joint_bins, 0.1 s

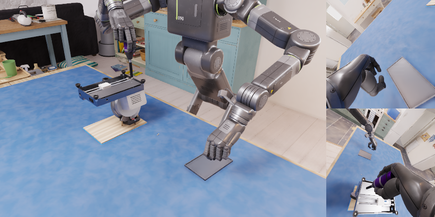R joints 70 17 -50 96 75 -87 -2, 449 33 335, -5 3 -100, 33 94 1, 28, tips 16 27 125, 23 70 125, 6 69 125, -10 43 56, -22 42 51. L joints 28 70 -44 82 79 -37 -7, 473 486 74, 0 0 -100, -98 18 0, 4, tips 17 -33 106, 18 -60 108, 7 -43 74, -10 -40 66, -22 -40 59. Torso joints 343. Base. Camera 1058 834 621, -62 -62 -49, -71 70 0

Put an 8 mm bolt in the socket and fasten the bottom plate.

128 128 127 129 126 128 128 33 128 128 128 128 128 128 128 128 128 128 128 128 128 128 128 128 128 128 128 128 128 128 8 128 128 128 128 128 128 128 128 128 128 128 128 128 128 128 128 128 128 128
